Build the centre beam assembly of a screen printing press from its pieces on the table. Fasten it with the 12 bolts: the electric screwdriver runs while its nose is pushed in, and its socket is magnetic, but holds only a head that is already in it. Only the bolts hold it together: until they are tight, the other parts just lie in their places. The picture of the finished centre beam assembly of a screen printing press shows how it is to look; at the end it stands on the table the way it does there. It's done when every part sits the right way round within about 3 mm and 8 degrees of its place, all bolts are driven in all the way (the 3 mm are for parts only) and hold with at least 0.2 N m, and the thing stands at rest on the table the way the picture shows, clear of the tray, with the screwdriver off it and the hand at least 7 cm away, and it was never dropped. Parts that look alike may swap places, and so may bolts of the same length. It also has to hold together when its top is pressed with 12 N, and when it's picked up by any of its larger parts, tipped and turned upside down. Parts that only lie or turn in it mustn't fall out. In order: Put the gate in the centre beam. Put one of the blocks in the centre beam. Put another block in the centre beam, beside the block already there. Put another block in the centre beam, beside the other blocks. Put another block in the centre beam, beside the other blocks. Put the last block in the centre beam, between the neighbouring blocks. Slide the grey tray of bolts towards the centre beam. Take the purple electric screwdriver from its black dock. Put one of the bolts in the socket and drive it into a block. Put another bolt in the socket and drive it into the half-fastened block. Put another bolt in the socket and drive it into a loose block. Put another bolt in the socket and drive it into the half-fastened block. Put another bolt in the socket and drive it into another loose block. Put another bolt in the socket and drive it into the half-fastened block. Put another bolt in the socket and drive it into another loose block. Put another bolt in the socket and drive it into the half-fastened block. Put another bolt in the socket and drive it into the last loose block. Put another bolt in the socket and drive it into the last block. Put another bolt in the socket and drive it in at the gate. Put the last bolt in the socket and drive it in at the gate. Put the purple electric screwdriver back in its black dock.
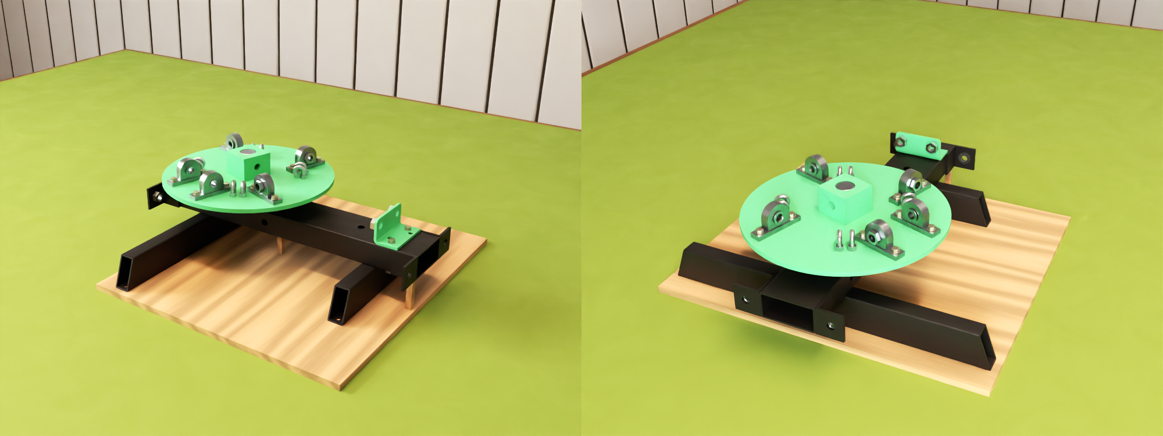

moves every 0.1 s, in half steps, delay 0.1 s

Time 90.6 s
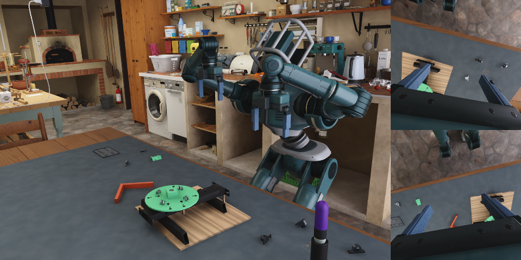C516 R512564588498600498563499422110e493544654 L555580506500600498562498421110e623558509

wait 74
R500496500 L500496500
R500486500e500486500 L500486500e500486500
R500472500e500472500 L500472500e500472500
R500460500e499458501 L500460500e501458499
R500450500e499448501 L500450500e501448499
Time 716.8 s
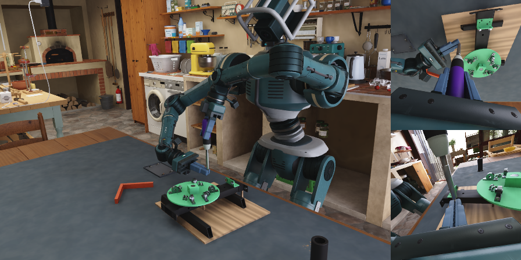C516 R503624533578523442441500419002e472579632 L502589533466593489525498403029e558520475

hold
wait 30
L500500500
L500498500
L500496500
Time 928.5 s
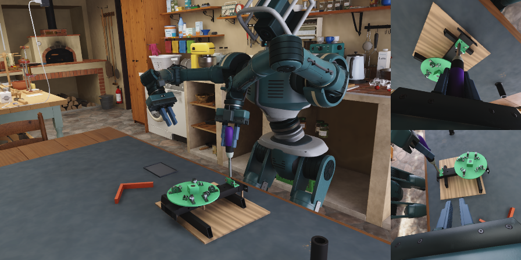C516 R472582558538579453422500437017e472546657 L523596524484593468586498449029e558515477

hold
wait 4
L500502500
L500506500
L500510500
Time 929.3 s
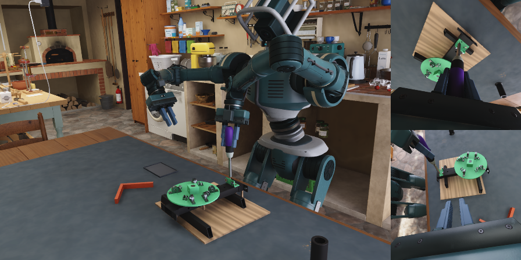C516 R472582558538579453422500437017e472546657 L523596524484593468586498449029e558515477

L499510499
L500508500
hold
L499502501
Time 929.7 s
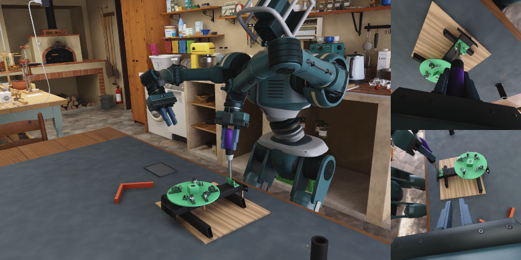C516 R471582558538579453422500437017e472546657 L523599524484593468586498449029e557517477

hold
L500502500
hold
L500502500
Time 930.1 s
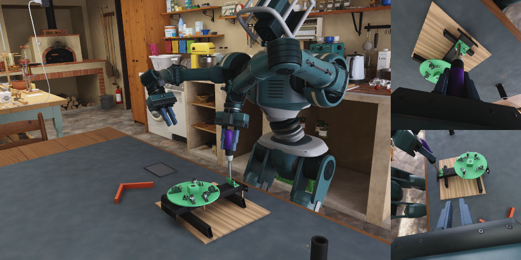C516 R471582558538579453422500437017e472546657 L523599524484593468586498449029e557517477

L500502500
hold
hold
hold
hold
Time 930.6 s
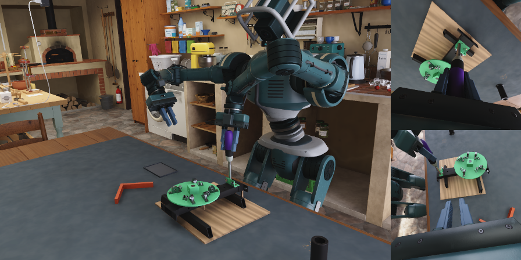C516 R471582558538579453422500437017e472546657 L523600524484593468586498449029e557517477

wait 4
L500500500
L500502500
L500506500
L500508500
L500510500
L500514500
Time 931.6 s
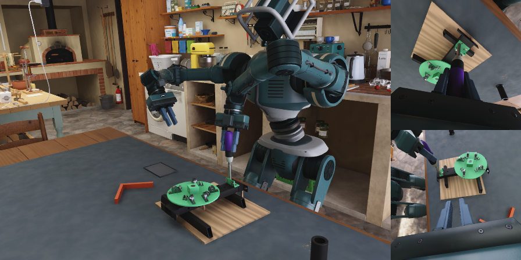C516 R472582558538579452422500437017e472546657 L523600524484593468586498449029e557518477

R499500499 L501516499
L501516499
L501518499
hold
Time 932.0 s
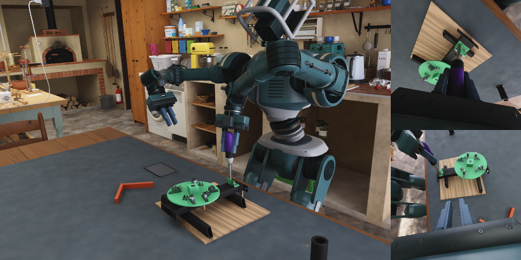C516 R472582558538579452422500437017e472546657 L523601524483593468586498449029e556518477

L500520497
hold
hold
hold
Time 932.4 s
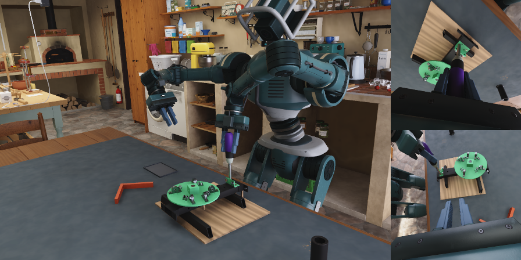C516 R472582558538579452422500437017e472546657 L523602524483593468586498449029e556518477

hold
hold
hold
hold
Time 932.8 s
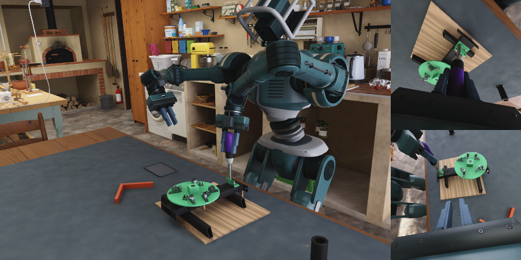C516 R472582558538579452422500437017e472547657 L523602524483593468586498449029e556519477

hold
L501516499
hold
hold
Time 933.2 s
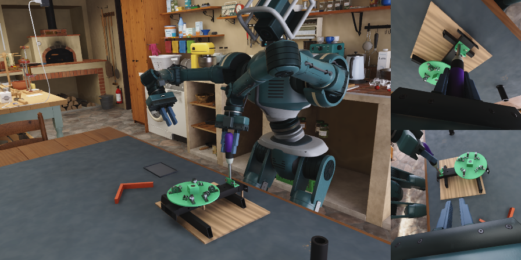C516 R472582558538579452422500437017e472547657 L523602524483593468586498449029e556519477

hold
hold
hold
hold
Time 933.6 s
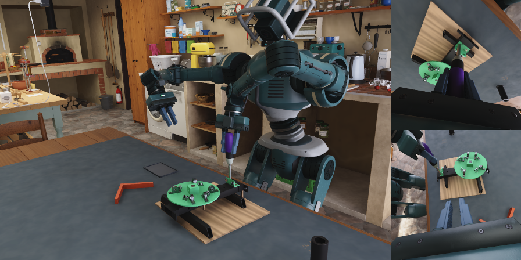C516 R472582558538579452422500437017e472546657 L523602524483593468586498449029e556519478

hold
hold
hold
hold
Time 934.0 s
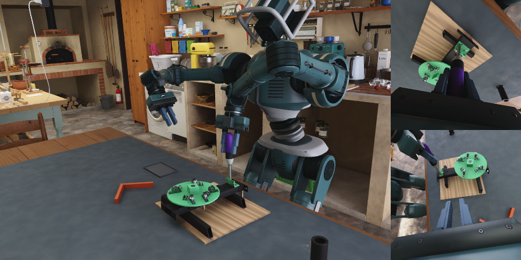C516 R472582558538579452422500437017e472546657 L523602524483593468586498449029e556519477

hold
hold
hold
hold
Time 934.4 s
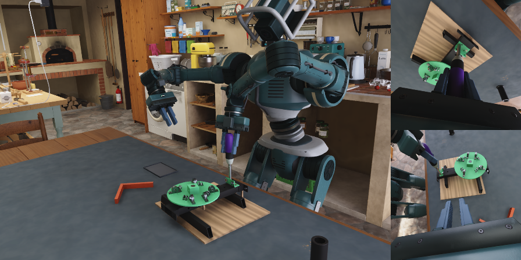C516 R472582558538579452422500437017e472547657 L523602524483593468586498449029e556519478

hold
hold
hold
hold
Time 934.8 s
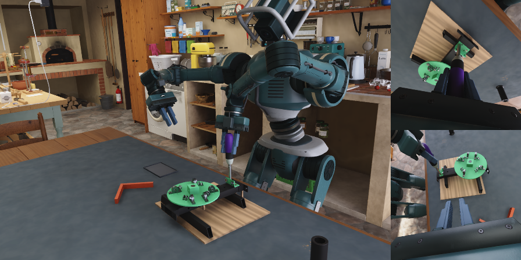C516 R471582558538579452422500437017e472546657 L523602524483593468586498449029e556519478

hold
L501508499
L501504499
L500492497
R500500500 L500478497
L499462499
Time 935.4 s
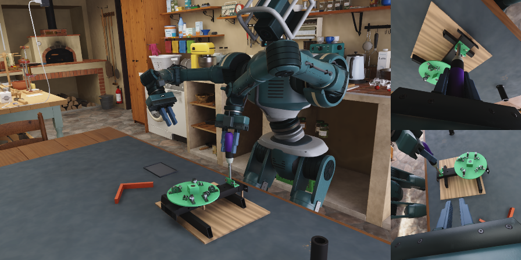C516 R471582557538579452422500437017e472547657 L523601524483593468586498449029e557518477

L497440503
L497434503
L500434500e524462500
L503448500
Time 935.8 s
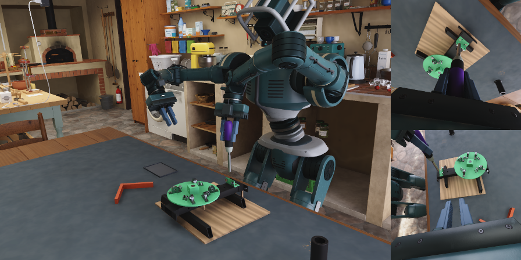C516 R471582558538579452422500437017e472546657 L523590524484593468586498449029e560513477

L501462501
L501478501
hold
hold
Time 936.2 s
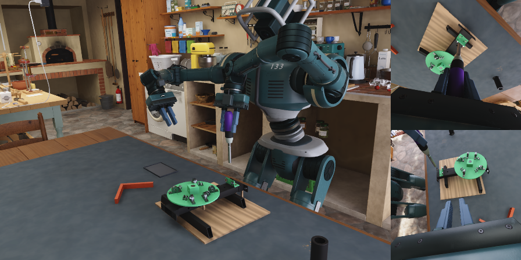C516 R471582557538579452422500437017e472547657 L523582524484593468586498449029e563508477

hold
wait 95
L500498497
L505498488500496500500
L513500474500492500500
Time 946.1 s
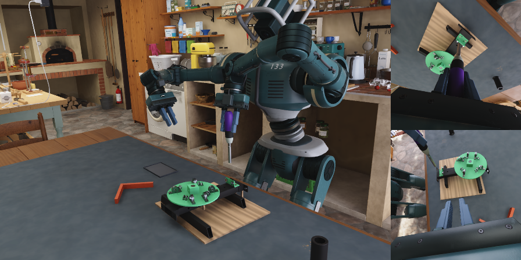C516 R471582557538579452422500437017e472547657 L523583524484593468586498449029e563508477

L522500452500486500500
L531500431503482500500
L540500412503476500500
L548500400503470500500e595508443
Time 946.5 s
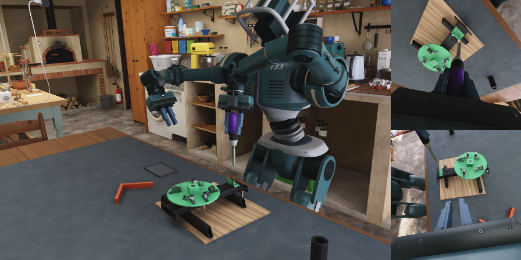C516 R471582558538579452422500437017e472547657 L527583515486594468590498457029e571509470

L548496397501470499500
L545496400501470499500
L545498397501470499500
L545498397501470499500e598520473
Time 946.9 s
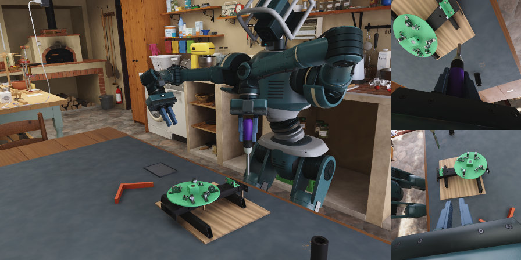C516 R471582558539579452422500437017e472547657 L537583493494594467597498477029e591512459

L548498397500468500500
L548500397499468499500
L546500399499470499500
L546498396499470499500
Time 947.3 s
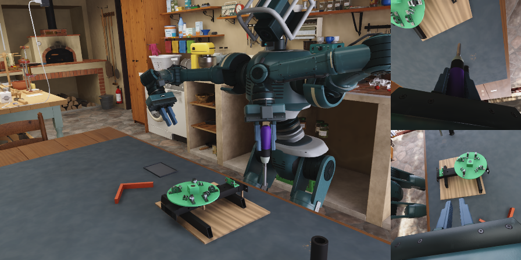C516 R471582557538579452422500437017e472547657 L547583472502595468600498500029e611518454

L548496395497470500500e567522501
L548498395496470499500
L548498397496470499500
L549498402496470499500
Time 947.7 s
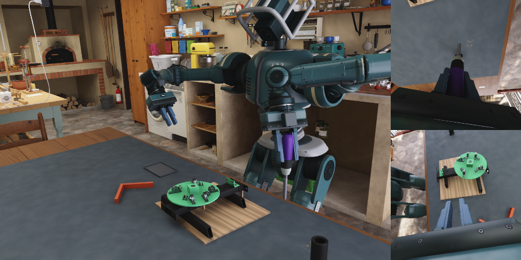C516 R471582557538579452422500437017e472546657 L557583450509594468598498521029e626523454

L545500406496470499500
L538506411496472499500
L528512428497478500500
L520514445497484500500
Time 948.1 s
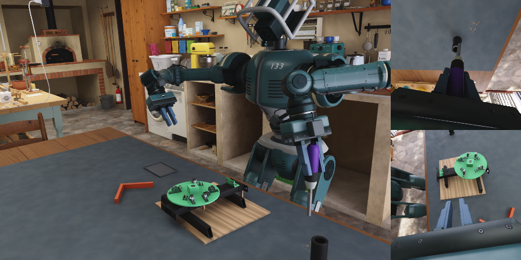C516 R472582557538579452422500437017e472546657 L567584430517594469591497542029e633528454

L511514467497490500500e500500500
L505512486
L500506497
hold
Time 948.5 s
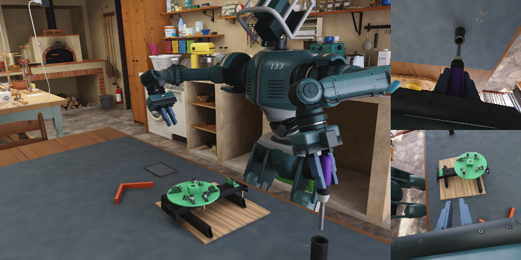C516 R471582557538579453422500437017e472547657 L570587422520593469587498549029e633529454

hold
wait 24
L500502500
L500510500
L500526500
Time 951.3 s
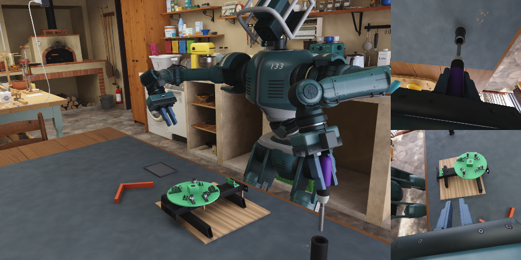C516 R471582557538579453422500437017e472547657 L570588422519593469587498549029e633529454

L499542501
L497558500
L499568499
L501570499
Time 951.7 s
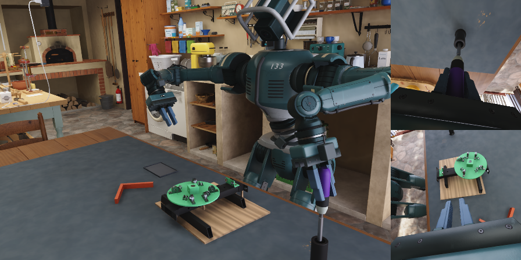C516 R471582557538579453422500437017e472547657 L570596422520593469587498549029e632531454

L501566501
L500554503
L497542503
L499528501
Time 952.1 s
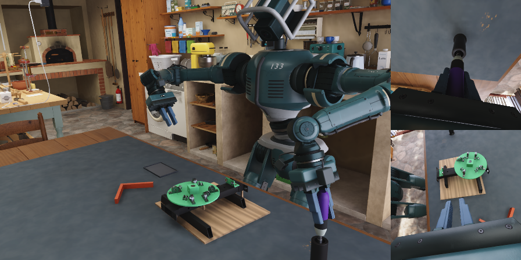C516 R471582557538579453422500437017e472547657 L570610422520593469587498549029e630535452

L499522501
L500516500
L499510499
L497504500
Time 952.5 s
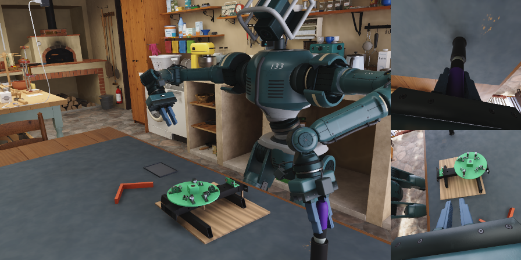C516 R472582557538579453422500437017e472547657 L570616422520593469587498549029e628536452

hold
hold
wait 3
L496504499500500503531
hold
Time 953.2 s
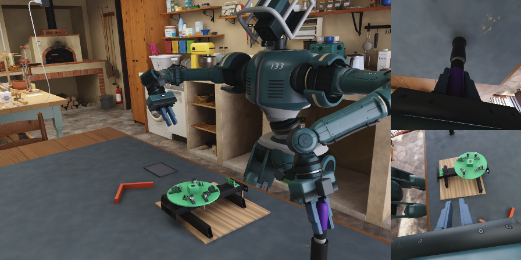C516 R472582558538579452422500437017e472547657 L570616422520593469587497549029e628536452

hold
L501500501
hold
hold
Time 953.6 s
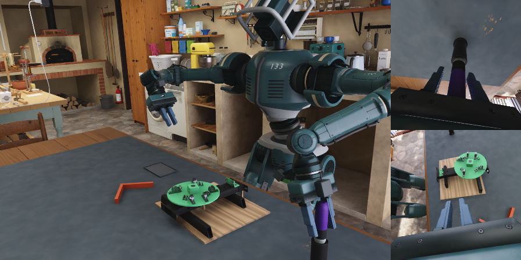C516 R471582558538579453422500437017e472547657 L569616422519593469587498549057e628537452

hold
L500496500
L499492501
L497480506
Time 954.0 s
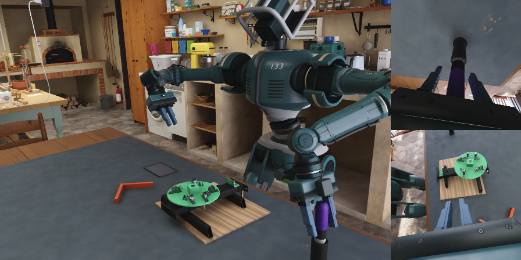C516 R471582557538579452422500437017e472547657 L570616422519593469587498549060e628536452

L495468509
L492454515
L490446520
L487438520
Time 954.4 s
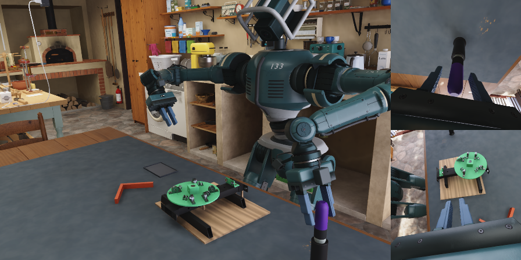C516 R471582557538579453422500437017e472547657 L568608425519593469587498549060e629535452

L488434519
L489434515
L495440512
L497454506
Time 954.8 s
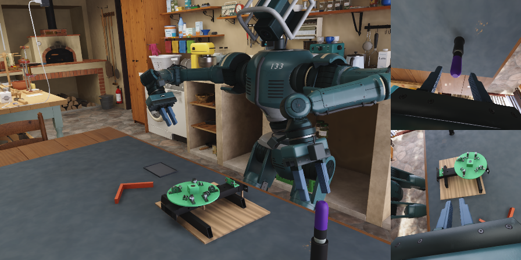C516 R471582558538579452422500437017e472547657 L566595428519593469587499549060e630532453

L500468503
L500482500
hold
hold
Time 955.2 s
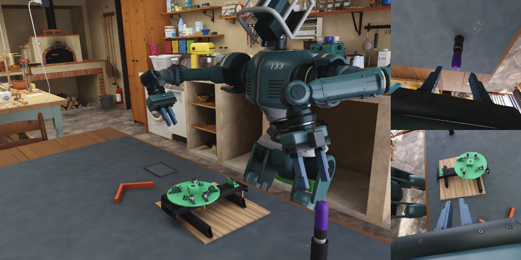C516 R471582558538579452422500437017e472547657 L566589429519593469587499549060e630530453

hold
hold
hold
hold
